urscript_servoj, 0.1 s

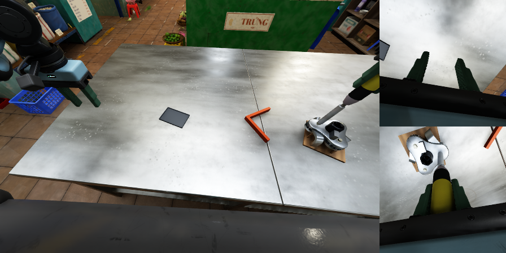R joints 5 128 22 93 -64 72 -131, 529 -465 232, 15 -9 -99, 51 86 0, 32. L joints 119 61 -72 108 93 -104 47, 489 333 171, 1 0 -100, -1 100 0, 49. Torso joints 329. Base. Camera 211 3 458, 57 3 -82, 5 -100 0
servoj([0.0944, 2.2328, 0.3828, 1.6301, -1.1233, 1.2603, -2.2923]) # right
rq_move(180) # right
servoj([2.0778, 1.0678, -1.2608, 1.8832, 1.6251, -1.8219, 0.8247]) # left
rq_move(140) # left
set_torso([0.329])
set_base([0.000, 0.000, 0.0000])

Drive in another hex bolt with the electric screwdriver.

servoj([0.0903, 2.2330, 0.3827, 1.6332, -1.1248, 1.2548, -2.2888]) # right
rq_move(253) # right
servoj([2.0772, 1.0681, -1.2606, 1.8827, 1.6251, -1.8206, 0.8240]) # left
